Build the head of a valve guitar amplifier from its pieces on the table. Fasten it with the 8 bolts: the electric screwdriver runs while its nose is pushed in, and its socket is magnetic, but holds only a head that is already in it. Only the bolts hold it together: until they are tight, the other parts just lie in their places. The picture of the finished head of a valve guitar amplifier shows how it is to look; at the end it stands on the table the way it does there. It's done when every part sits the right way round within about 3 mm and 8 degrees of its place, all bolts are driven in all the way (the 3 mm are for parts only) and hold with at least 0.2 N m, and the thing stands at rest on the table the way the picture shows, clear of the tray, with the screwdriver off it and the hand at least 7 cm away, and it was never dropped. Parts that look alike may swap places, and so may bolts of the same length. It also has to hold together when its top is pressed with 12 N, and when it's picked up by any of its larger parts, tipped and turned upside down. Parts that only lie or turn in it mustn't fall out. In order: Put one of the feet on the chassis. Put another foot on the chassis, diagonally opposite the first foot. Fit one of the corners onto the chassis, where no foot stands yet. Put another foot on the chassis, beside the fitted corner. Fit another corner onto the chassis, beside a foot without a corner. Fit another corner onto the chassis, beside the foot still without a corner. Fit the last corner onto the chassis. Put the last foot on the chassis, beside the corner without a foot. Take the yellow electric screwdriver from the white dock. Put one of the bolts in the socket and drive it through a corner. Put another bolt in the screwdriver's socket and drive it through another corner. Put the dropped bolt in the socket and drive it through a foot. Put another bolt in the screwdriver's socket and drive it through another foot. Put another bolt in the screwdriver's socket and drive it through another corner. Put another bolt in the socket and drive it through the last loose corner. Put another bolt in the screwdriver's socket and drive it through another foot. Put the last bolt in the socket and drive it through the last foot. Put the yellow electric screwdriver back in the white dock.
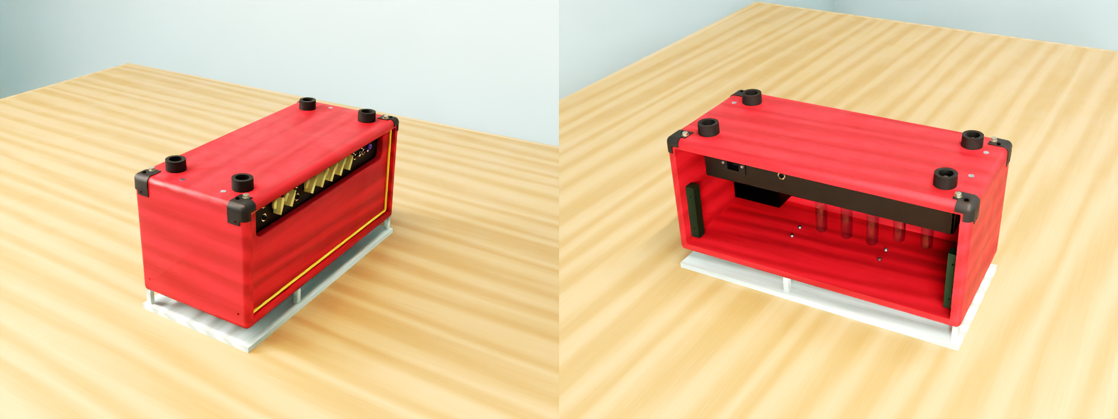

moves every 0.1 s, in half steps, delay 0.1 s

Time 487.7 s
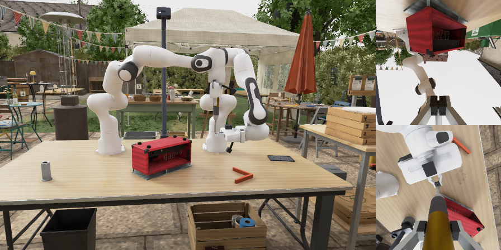C511 R537540599502600501474501403034e419492624 L538582599400507493507500400002e564474652

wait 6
R500508502
hold
R500506500
R500502500
R500500500
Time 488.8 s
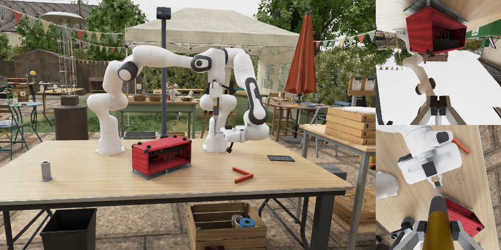C511 R537540599502600500474501403034e419491624 L538582599400507493507499400002e564474652

R500500500
hold
hold
hold
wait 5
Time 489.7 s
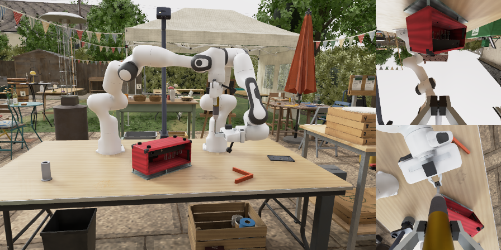C511 R537540599502600501474501403034e419491624 L538582599400506493507499400002e564473652

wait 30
R500498502
R502490502
R502482500 L500498500500500502500
R502476500 L500500500499500506500
R500476498 L498500500501500514500
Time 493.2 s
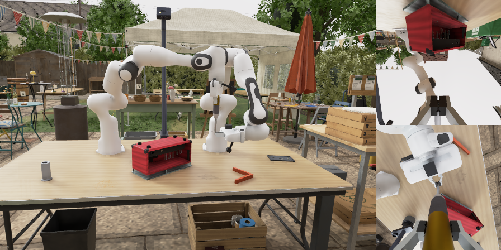C511 R537537599502600501474501403034e420491625 L538581599400505493507499400002e564473652

R500480500 L498502500500500520500
R500486500 L498502500500500522500
L498500500498500522500
L498500500498500518500
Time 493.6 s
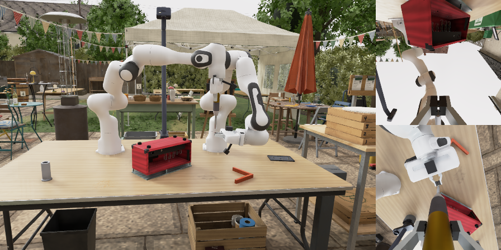C511 R537534599502600501474501403034e420492625 L537581599401491493507500400002e566477646

R500498500 L498500498499500512500
L498500500501500506500
L500500500
hold
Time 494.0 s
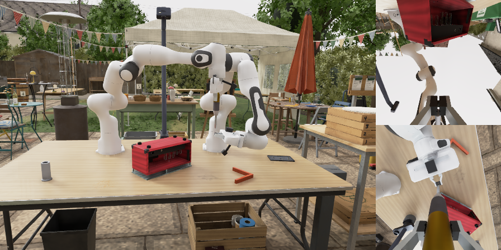C511 R537534599502600501474501403034e420492625 L537581598402484493507500400002e568481642

hold
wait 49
L500498500500500502500
L500498500500500504500
L500500500499500506500
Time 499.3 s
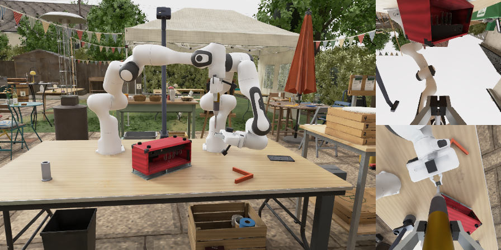C511 R537534599502600501474501403034e420492625 L537581598402483493507500400002e569481642

L500500500499500510500
L500498500499500510500
L500500502499500510500
hold
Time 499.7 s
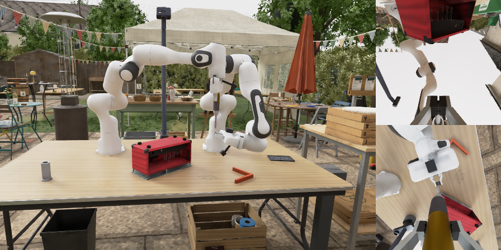C511 R537534599502600501474501403034e420492625 L537581598403477494507500400002e570483639

L500500500500500504500
hold
hold
hold
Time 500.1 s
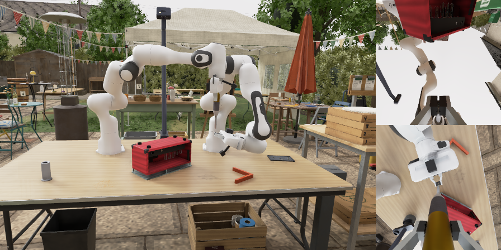C511 R537534599502600501474501403034e420492625 L537581598404474494507500400002e571484638

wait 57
R500500498
R498506498
R496512500
R498514500
R498512500
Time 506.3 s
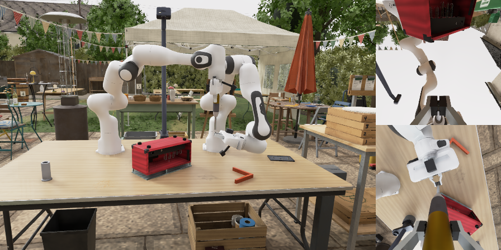C511 R537536599502600501474501403034e420491625 L537581598404474494507500400002e571484638

R498510498
R498506496
R500508498
R500510500
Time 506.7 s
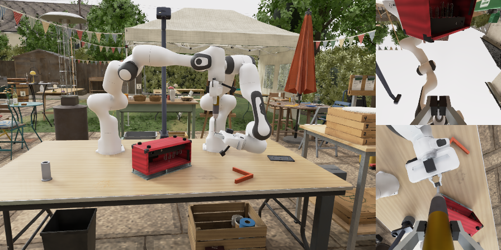C511 R537538598502600501474501403034e419491625 L537581598404474494507500400002e571484638

R500508502
R500508500
R502508500 L500496500
R502508500
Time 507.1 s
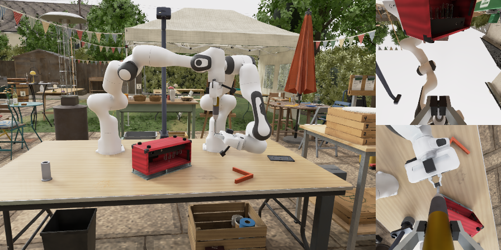C511 R537540598502600501474501403034e419491624 L537582598403475494507500400002e571485638

R500506502
hold
R500506500
hold
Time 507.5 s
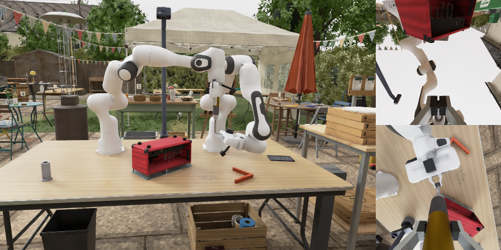C511 R537540599502600501474501403034e419491624 L537581598404474494507500400002e571485638

R500508500
hold
hold
hold
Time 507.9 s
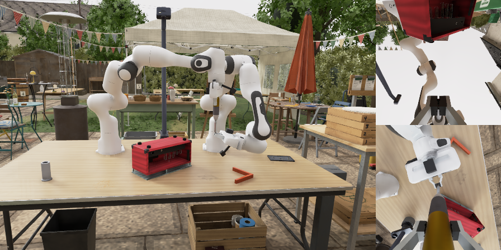C511 R537540599503600501474502403034e419491624 L537581598403475494507500400002e571484638

hold
R498504500
R498500500
R498500500
hold
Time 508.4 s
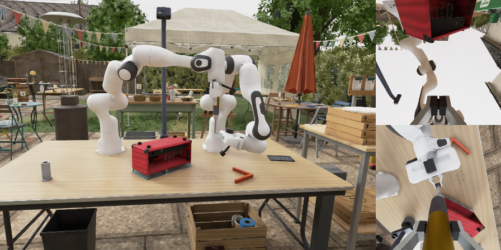C511 R537539599503600501474502403034e419491624 L537581598404475494507500400002e571484638

hold
hold
hold
hold
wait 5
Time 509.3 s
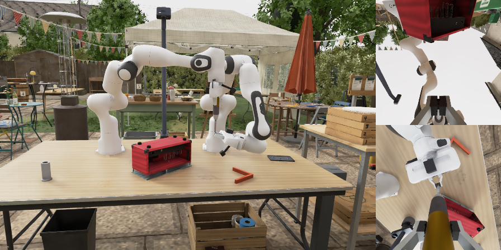C511 R537539599503600501474502403034e419491624 L537581598403475494507500400002e571484638

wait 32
R500498500
R500492500
R500486502
R500478502 L500502500500500496500
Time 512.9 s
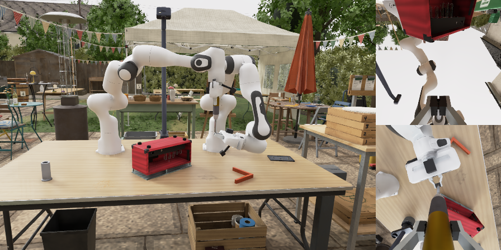C511 R537539599502600501474501403034e419491624 L537581598404474494507499400002e571484638

R500474502 L502504500501500490500
R500478500 L502502500502500482500
R500484500 L502502500502500478500
L500500500502500478500
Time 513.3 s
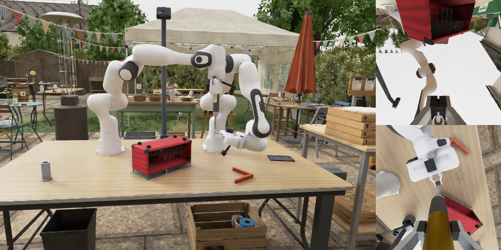C511 R537535599502600501474501403034e420491625 L537581598402481493507500400002e569482641

R500496500 L500500500502500482500
L500500500499500488500
L500500500499500494500
hold
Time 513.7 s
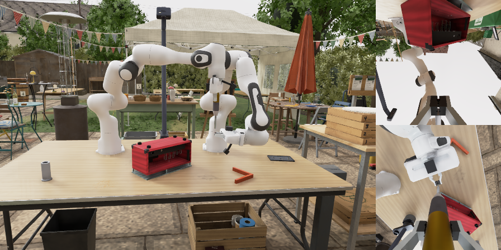C511 R537534599502600501474501403034e420491625 L537581598400494493507500400002e566477646

hold
hold
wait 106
R500500500
R500506500
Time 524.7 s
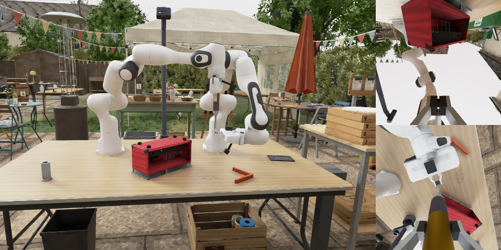C511 R537534599502600501474501403034e420491625 L537581599400495493507499400002e566477647

R500514500
R500516500
R500514500
R500510498
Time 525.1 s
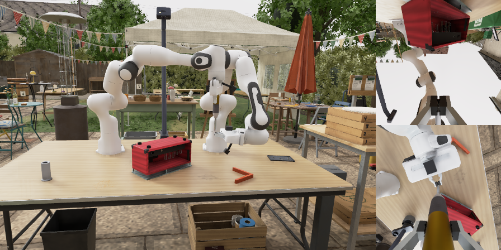C511 R537537599502600501474501403034e420491625 L537581598400495493507499400002e566477647

R498508498
R500506500
R500504502
R500506502
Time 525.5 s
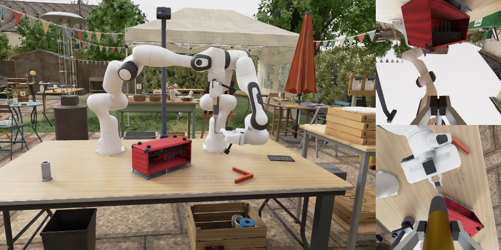C511 R537539599502600501474501403034e419491625 L537581599400495493507499400002e566477647

R500508500
hold
R500506498
L500496500500500500500
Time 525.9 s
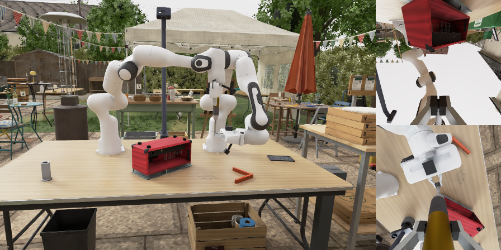C511 R537540599502600501474501403034e419491625 L537582599400495493507500400002e566477647

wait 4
R500506500
hold
R498506500
hold
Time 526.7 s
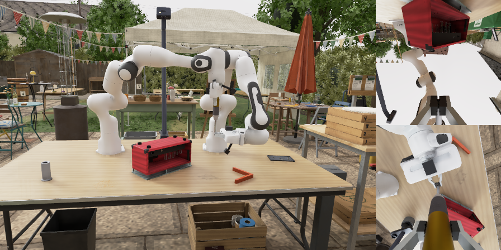C511 R537540599502600501474501403034e419491625 L537582599400495493507500400002e566477647

R498504500
R500500500
R500496500
hold
